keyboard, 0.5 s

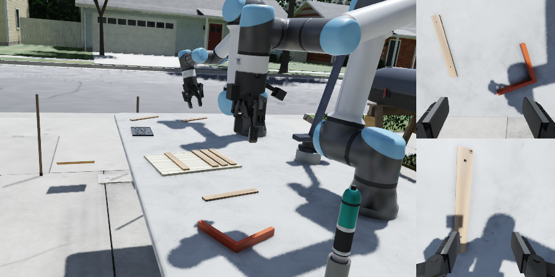R -47 348 1976, 27 94 -19, 76 -33 -56, 63. L 108 213 859, 0 100 1, 31 1 -95, 85. Camera 443, 2 26 96, 100 -7 0

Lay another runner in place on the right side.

R> a5 f5 w37 k1 e4
